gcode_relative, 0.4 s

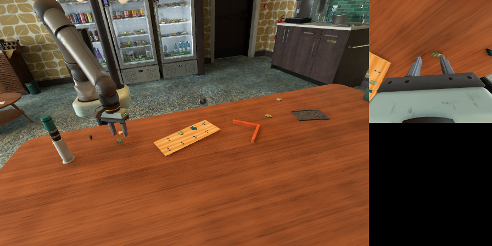R 467 193 64, 0 -1 -100, -46 -89 2, 47. Base. Camera 1212 367 522, -84 15 -53, 22 97 -8

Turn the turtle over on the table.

G91 G1 X-16.4 Y-8.1 Z-2.3 A-11.1 B-21.2 C1.2 S47.2
